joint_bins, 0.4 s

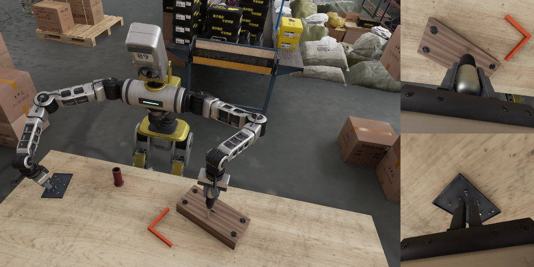R joints 84 58 -109 71 -78 76 30, 442 -410 38, -20 8 -98, -33 -94 -1, 7. L joints 105 66 -98 97 -84 94 26, 442 359 229, 0 0 -100, -7 -100 0, 36. Torso joints 387. Base. Camera 1074 384 1077, -75 -11 -65, -20 98 7

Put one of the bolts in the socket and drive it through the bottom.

128 128 128 128 128 128 128 20 128 128 128 128 128 128 128 59 128 128 128 128
